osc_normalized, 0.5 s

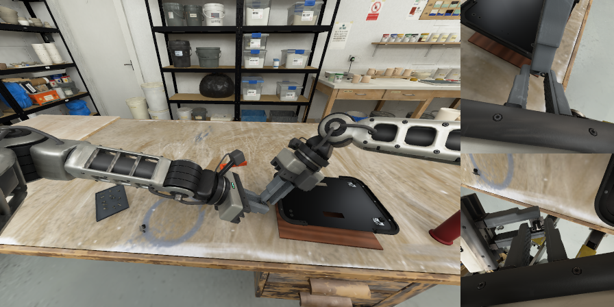R 406 -9 169, -25 52 -82, 34 -74 -58, 19. L 396 9 149, 35 -74 -57, -91 -42 0, 20. Base. Head 14 34. Camera 126 21 479, 80 20 -56, 24 -97 0

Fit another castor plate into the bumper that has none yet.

[-0.005, 0.010, -0.012, 0.000, 0.000, 0.000, 0.87, 0.000, 0.000, 0.000, 0.000, 0.000, 0.000, 0.70, 0.000, 0.000, 0.000, 0.000, 0.000]
